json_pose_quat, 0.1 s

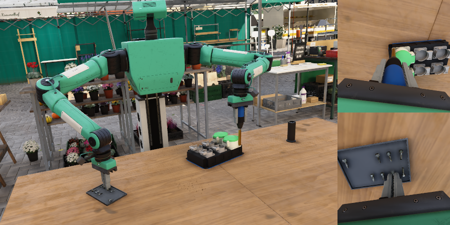R 575 -391 15, 0 0 -100, -87 -49 0, 3. L 545 267 180, 0 -2 -100, 0 -100 2, 36. Base. Camera 1671 -445 600, -92 29 -27, 32 94 -7
{"right": {"position": [0.575, -0.391, 0.015], "rotation": [0.000, 0.864, -0.504, 0.000], "gripper": 0.003}, "left": {"position": [0.545, 0.267, 0.180], "rotation": [0.009, 1.000, 0.000, -0.001], "gripper": 0.036}, "base": [0.000, 0.000, 0.000]}

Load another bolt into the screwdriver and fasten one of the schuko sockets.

{"right": {"position": [0.576, -0.391, 0.014], "rotation": [0.001, 0.864, -0.504, 0.001], "gripper": 0.000}, "left": {"position": [0.545, 0.268, 0.175], "rotation": [0.009, 1.000, -0.001, -0.004], "gripper": 0.000}}
